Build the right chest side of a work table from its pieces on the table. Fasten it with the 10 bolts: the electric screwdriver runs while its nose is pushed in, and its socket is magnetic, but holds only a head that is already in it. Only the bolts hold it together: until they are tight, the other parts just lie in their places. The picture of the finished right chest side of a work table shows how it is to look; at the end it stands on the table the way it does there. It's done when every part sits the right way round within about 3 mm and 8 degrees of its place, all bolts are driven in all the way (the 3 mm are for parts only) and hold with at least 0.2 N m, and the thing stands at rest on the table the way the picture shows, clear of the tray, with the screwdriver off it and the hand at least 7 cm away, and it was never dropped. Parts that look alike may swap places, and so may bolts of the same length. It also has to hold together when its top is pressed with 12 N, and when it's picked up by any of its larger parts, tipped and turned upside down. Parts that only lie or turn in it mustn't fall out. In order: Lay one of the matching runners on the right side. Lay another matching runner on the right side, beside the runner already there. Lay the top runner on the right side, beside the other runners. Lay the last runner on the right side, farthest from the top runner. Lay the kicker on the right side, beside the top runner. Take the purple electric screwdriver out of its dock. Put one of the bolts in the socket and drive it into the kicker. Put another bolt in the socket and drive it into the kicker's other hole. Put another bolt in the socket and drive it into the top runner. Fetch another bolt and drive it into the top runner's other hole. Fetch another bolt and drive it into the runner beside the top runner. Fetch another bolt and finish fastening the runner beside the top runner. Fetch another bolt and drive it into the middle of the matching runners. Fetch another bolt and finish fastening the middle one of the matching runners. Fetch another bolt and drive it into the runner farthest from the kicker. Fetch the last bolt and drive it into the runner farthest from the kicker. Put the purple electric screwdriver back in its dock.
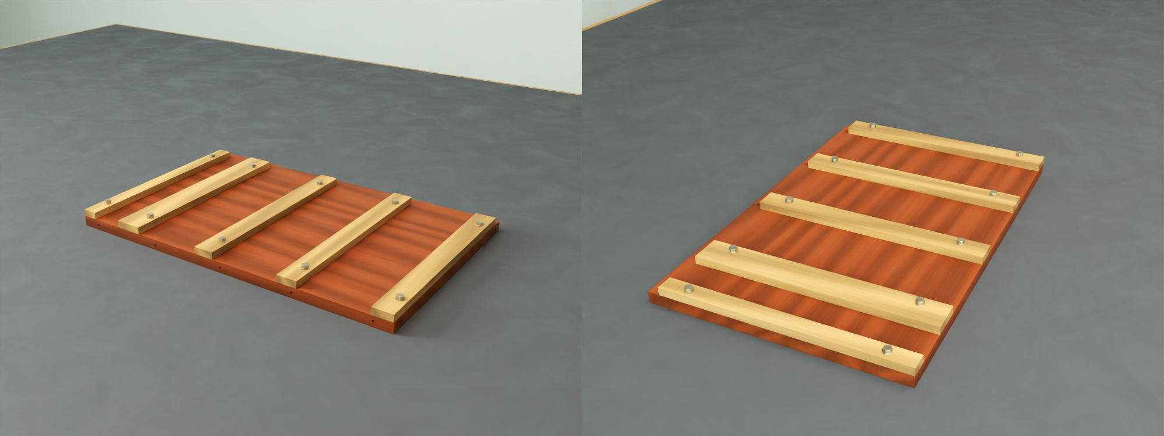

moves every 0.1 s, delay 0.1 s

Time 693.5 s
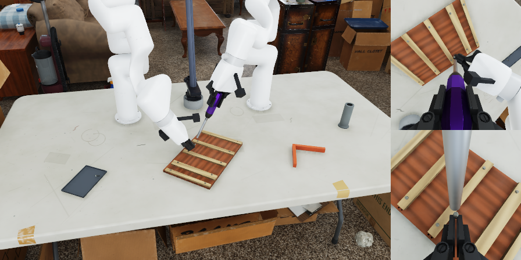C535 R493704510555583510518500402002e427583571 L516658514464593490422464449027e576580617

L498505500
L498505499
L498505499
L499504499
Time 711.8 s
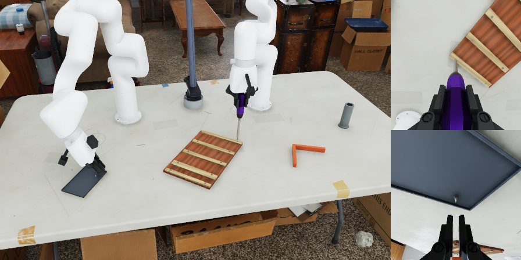C535 R410710485542591505488500599008e412587559 L543671535500600495402499481027e576581636

L500502500
L500502500
L500502500
hold
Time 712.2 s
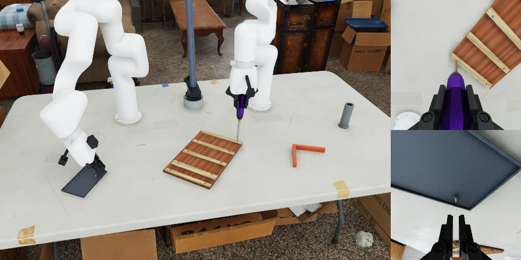C535 R410710485542591505488500599008e412587559 L544672536500600495402499481027e576581636

L500501500
hold
L500501500
L499501500
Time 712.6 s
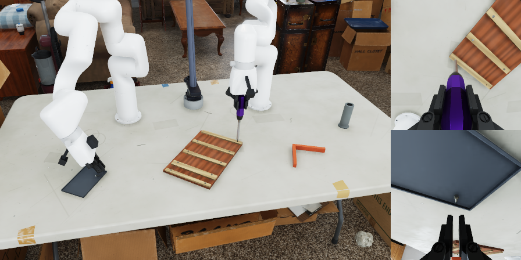C535 R410710485542591505488500599008e412587559 L543673535500600495402499481027e576581636

L499501501
L500499500
hold
hold
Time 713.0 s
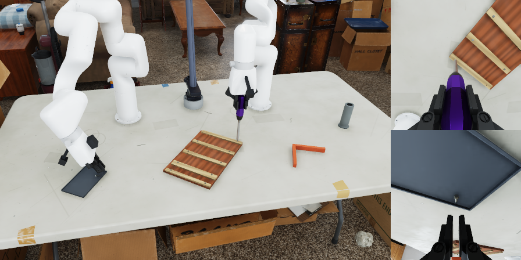C535 R410710485542591505488500599008e412587559 L543673536500600494402499481027e576581636

hold
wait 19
L500500501
hold
L499500501
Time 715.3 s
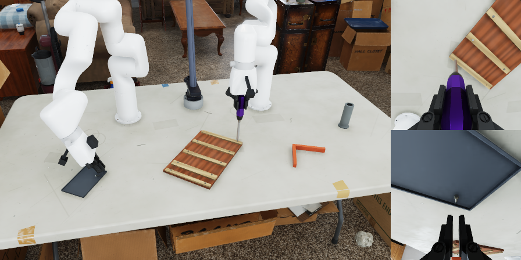C535 R410710485542591505488500599008e412587559 L543673536500600494402499481027e576581636

L499501501
hold
L500500501
hold
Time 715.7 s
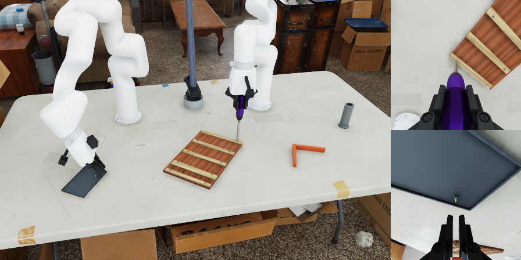C535 R410710485542591505488500599008e412587559 L543673536500600494402499481027e576581636

L500500501
hold
L500499500
L500500499
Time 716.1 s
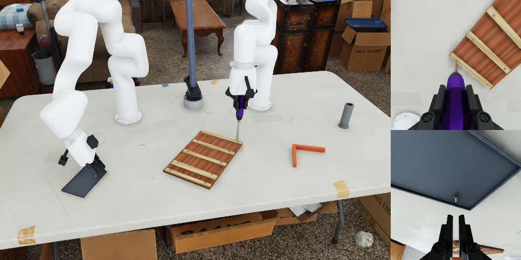C535 R410710485542591505488500599008e412587559 L543673536500600494402499481027e576581636

hold
hold
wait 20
L500500500
L500502499
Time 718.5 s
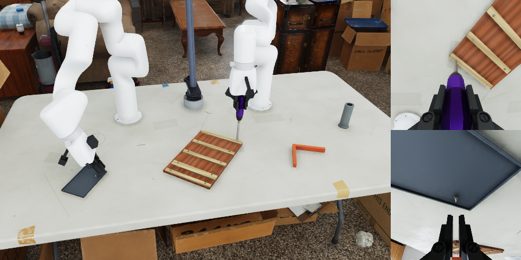C535 R410710485542591505488500599008e412587559 L543674536500600495402499481027e576581636

L500504500
L500505500
L500505500
L500505500
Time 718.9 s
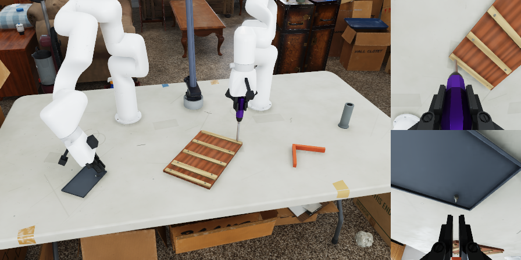C535 R410710485542591505488500599008e412587559 L543675536500600495402499481027e576581635

L500506500
hold
hold
L501504501
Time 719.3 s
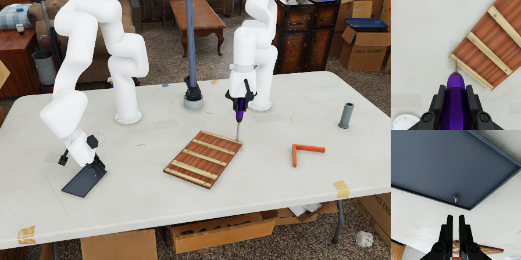C535 R410710485542591505488500599008e412587559 L543676535500600495402499481027e576581634

hold
hold
hold
hold
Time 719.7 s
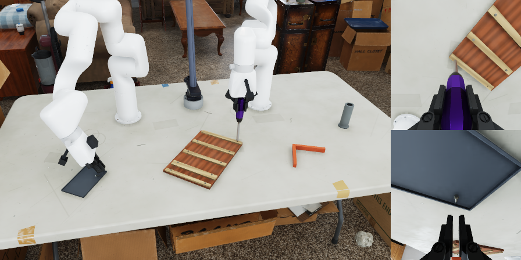C535 R410710485542591505488500599008e412587559 L543676535500600495402499481027e576581634

L500505501
hold
hold
hold
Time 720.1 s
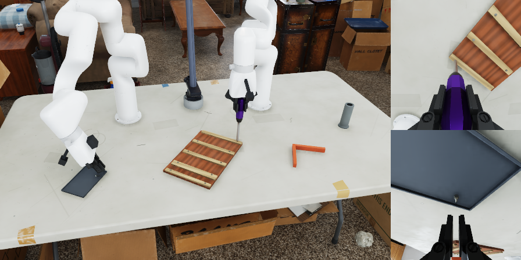C535 R410710485542591505488500599008e412587559 L543676536500600495402499481027e576581634

hold
hold
hold
L500505500
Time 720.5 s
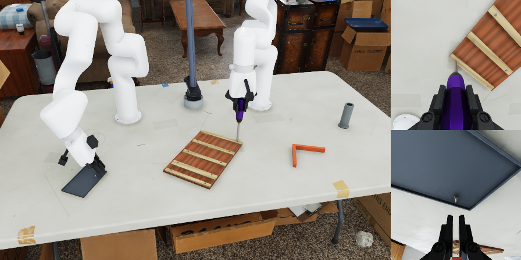C535 R410710485542591505488500599008e412587559 L543676536500600495402499481027e576581634

hold
hold
hold
L501504501
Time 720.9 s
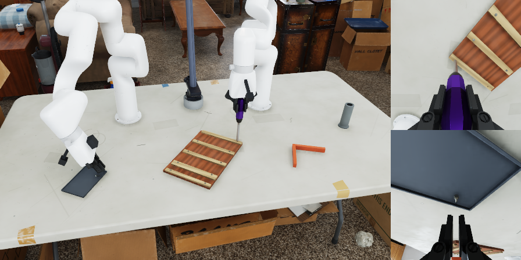C535 R410710485542591505488500599008e412587559 L543676535500600495402499481027e576581634

hold
hold
hold
L500505501
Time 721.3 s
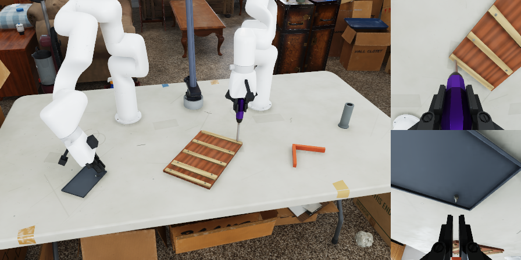C535 R410710485542591505488500599008e412587559 L543676535500600495402499481027e576581634

hold
hold
hold
hold
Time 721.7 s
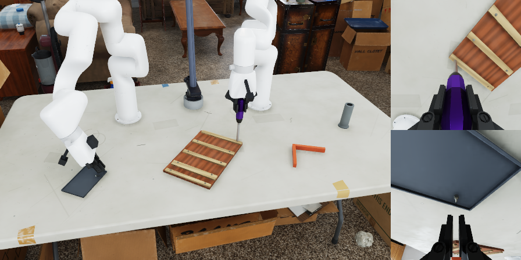C535 R410710485542591505488500599008e412587559 L543676535500600495402499481027e576581634

hold
hold
L500505500
hold
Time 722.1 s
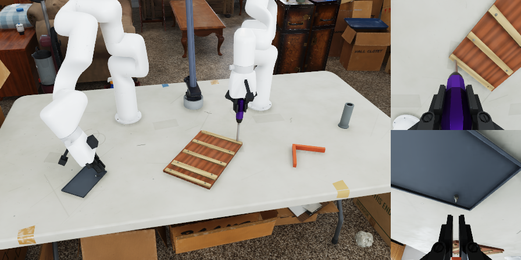C535 R410710485542591505488500599008e412587559 L543676536500600495402499481027e576581634

hold
hold
hold
hold
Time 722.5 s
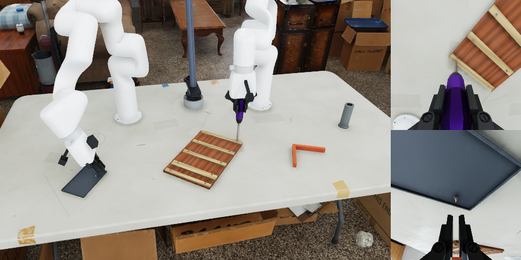C535 R410710485542591505488500599008e412587559 L543677535500600496402499481027e576581633

hold
hold
hold
L501505501
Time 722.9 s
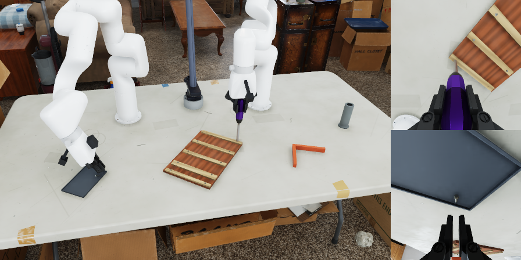C535 R410710485542591505488500599008e412587559 L543677535500600495402499481027e576581633

hold
hold
hold
hold
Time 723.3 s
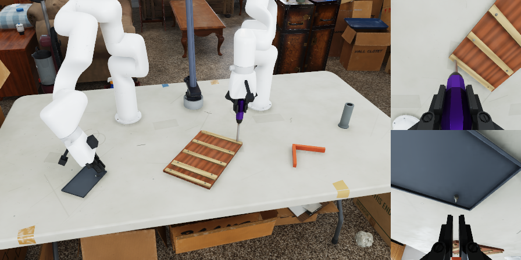C535 R410710485542591505488500599008e412587559 L543677535500600495402499481027e576581634

hold
hold
hold
hold
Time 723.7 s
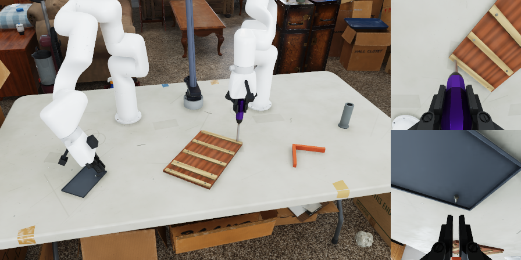C535 R410710485542591505488500599008e412587559 L543677535500600495402499481027e576581634

hold
hold
hold
hold
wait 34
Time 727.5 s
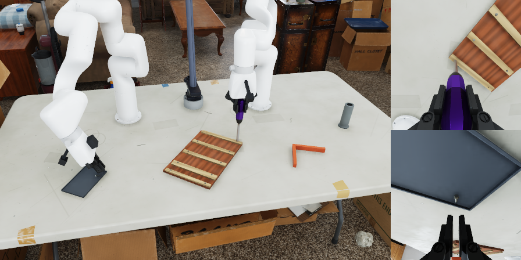C535 R410710485542591505488500599008e412587559 L543677535500600495402499481027e576581634

hold
hold
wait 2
R499502500
R499504500
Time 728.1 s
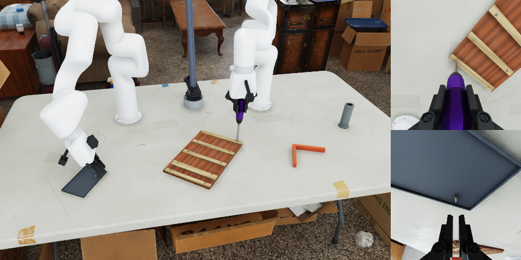C535 R410710484542591505488500599008e412587559 L543677535500600495402499481027e576581634

R498507500
R497508500
R497507500
R498505500
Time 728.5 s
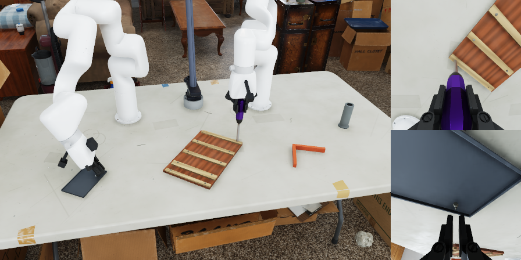C535 R409713485542591505488500599008e411588557 L543677535500600495402499481027e576581634

R499504500
R500505500
R501504500
R501504500
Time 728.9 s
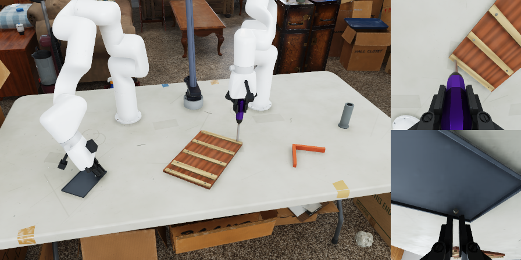C535 R409715484542591505488500599008e411589555 L543677535500600495402499481027e576581634

R501504500
R500503500
R500503500
R500503500500500500495
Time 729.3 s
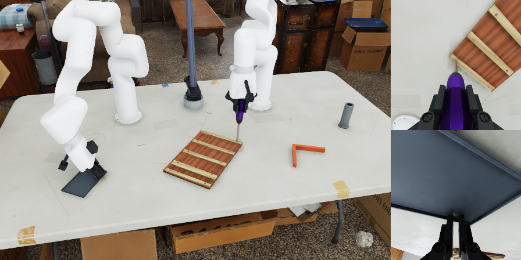C535 R409716484542591505488500599008e411589555 L543677535500600495402499481027e576581634

hold
hold
hold
hold
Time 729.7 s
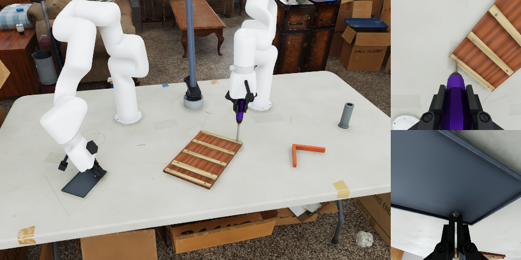C535 R409716484542591505488500599002e411589555 L543677535500600495402499481027e576581634

hold
hold
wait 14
R500501501 L500503501
R500495502500499500500 L500500501
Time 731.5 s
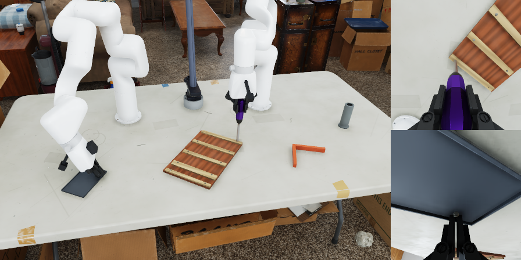C535 R409716484542591505488500599002e411589555 L543677535500600495402499481027e576581634

R503488503498496500500 L501497502499500501500
R509479503494488499500 L505498502499500504500
R519476506491478497500 L510499502498500507500
R527480508487470496500 L515499501498500510500
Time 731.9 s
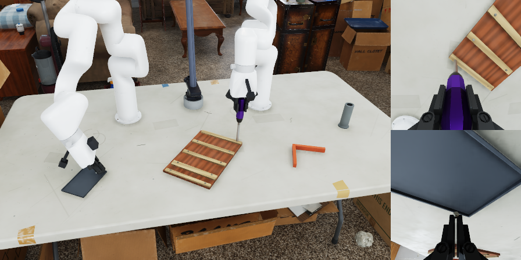C535 R412710486542591505476506597002e412586561 L545676536496600494402495481027e577581637

R534484510484464496500 L518500502497500512500
R537488511483463496500 L520502502497500513500
R536490511483464495500 L520503503496500513500
R537492512483463494500 L522504503496499514500
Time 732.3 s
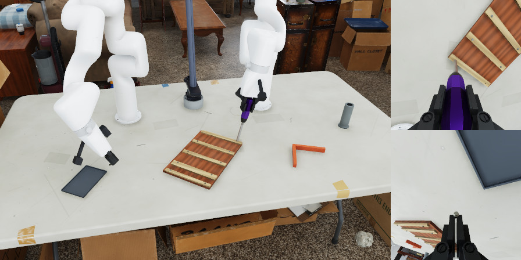C535 R426703490544589506432529568002e415583569 L552677537477597491405476482027e580583643

R537493510482464495500 L519502503497499512500
R536496510482465495500 L511493501499499506500
R537496511482464495500 L502482499501498502500
R537496511481464495500 L492471494502496501500
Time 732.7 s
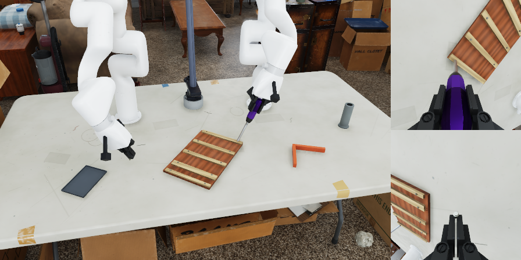C535 R442701494547588508412546513002e418582573 L559676538464592487410462481027e582584646

R538496512480464494500 L481469490503494500500
R536497512481465494500 L471472484504493500500
R536496512481465495500 L465480481504493501500
R535495513480465495500 L462485478503493501500
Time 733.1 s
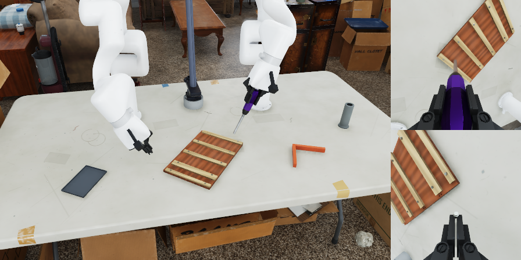C535 R456699499550586508422548460002e420581576 L551665534464593488412462473027e581583645

R536496513480465494500 L462486476503492501500
R537497512480465494500 L460486476503492501500
R537499512479465494500 L461486477503492501500
R535502511479466494500 L463487479503493501500
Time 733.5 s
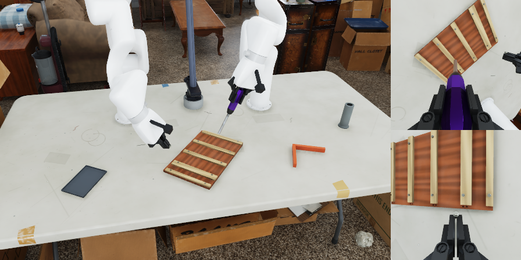C535 R474697505552585509466531411002e422581579 L532659523465593489416463459027e578580630

R536506511480467494500 L466488480503494501500
R530508508483474495500 L473493484502495501500
R525510507488480496500 L480498488501496501500
R518511505493488498500 L487503494
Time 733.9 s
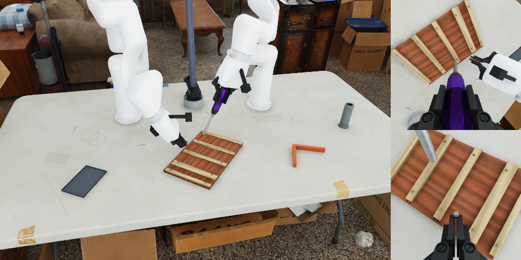C535 R487700508554584510507508401002e425581576 L520655516465593489420464451027e576580621

R511511503496495499500 L492503496500499500500
R506508501 L496504498500499500500
R504504501 L498503499
R502502501 L500501500
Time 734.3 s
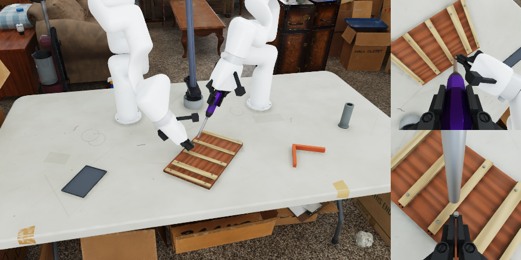C535 R493704510555583510518500402002e427583571 L516657514465593489422465449027e576580617

hold
R499500500
hold
hold
hold
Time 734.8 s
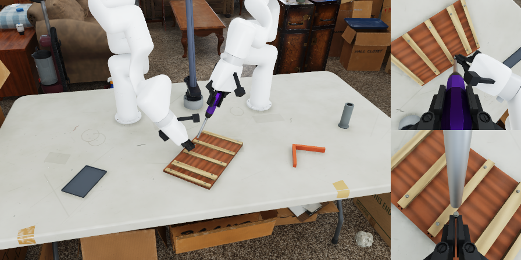C535 R493704510555583510518500402002e427583571 L516657514465593489422465449027e576580617

hold
R500500500500499500500
hold
hold
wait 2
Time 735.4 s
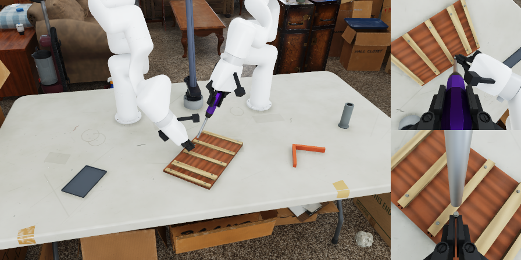C535 R493704510555583510519500402002e427583571 L516657514465593489422465449027e576580617

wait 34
L500501500
L499503500
L498505500
L498505500
L498504500
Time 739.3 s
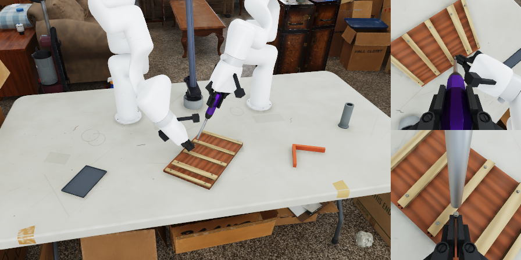C535 R493704510555583510519500402002e427583571 L515659514465593489422465449027e575580616

L498504500
L498504500
L498505500
L498504500
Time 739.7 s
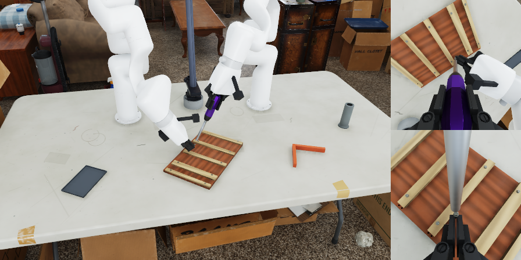C535 R493704510555583510519500402002e427583571 L515661514465593489422465449027e575580616

L498504500
L498504500
L498504500
R500499500 L499502500
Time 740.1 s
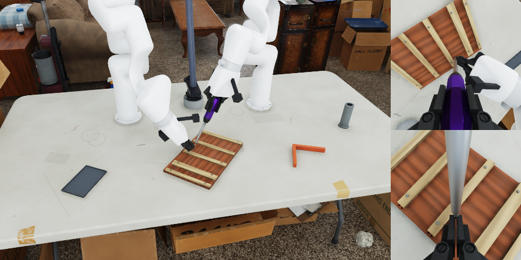C535 R493704510555583510519500402002e427583571 L513663514465593489422465449027e575580614

L499502499
hold
L499501500
hold
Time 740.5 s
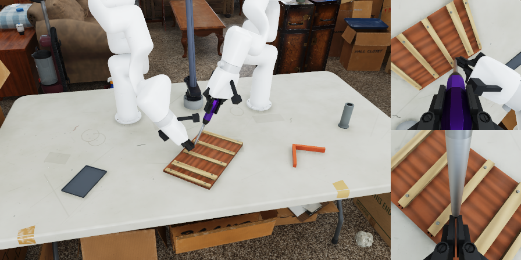C535 R493704510555583510519500402002e427583571 L513664513465593489422465449027e575580614

L499501500
hold
L500501500
L500501500
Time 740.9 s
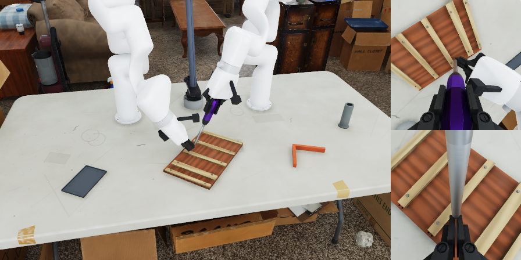C535 R493704510554583510519500402002e427583571 L513665513465593489422465449027e575580614

hold
R500499500 L500499500
hold
hold
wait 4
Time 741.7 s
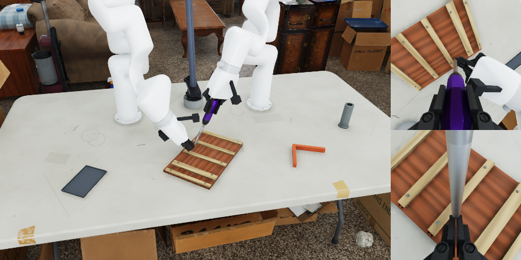C535 R493704510555583510519500402002e427583571 L513664513465593489422465449027e575580614

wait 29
L500500500498505500500
L500501500495512500500
L500501501493516499500
L500500501493517499500
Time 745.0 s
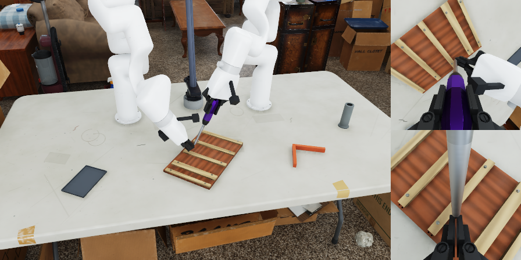C535 R493704510554583510519500402002e427583571 L513665513464593489416463460027e575580614

L500500500493518498500
L500500499493518499500
L500500500493518499500
L500500500493518499500
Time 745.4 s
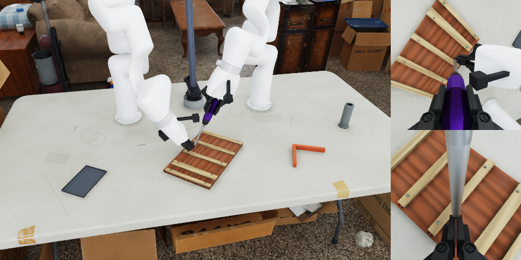C535 R493704510554583510519500402002e427583571 L513665513463592489408462492027e575580614

L500500500493518499500
L499499500493517499500
L499498500495512499500
L499498500498506499500
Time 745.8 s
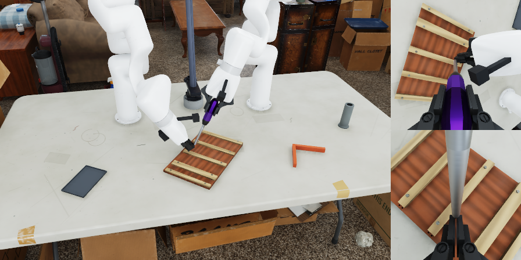C535 R493704510555583510519500402002e427583571 L513665513462592489408464518027e575580614

hold
hold
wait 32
R500501500500500500514
R500501500500500500504
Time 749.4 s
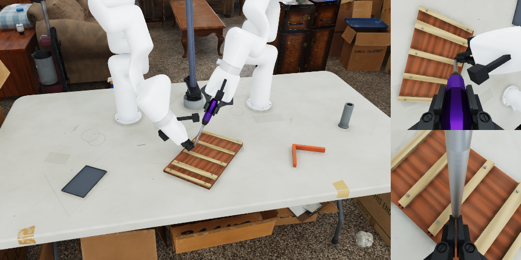C535 R493704510555583510519500402002e427583571 L512665513462592489408464519027e575580614

hold
hold
hold
hold
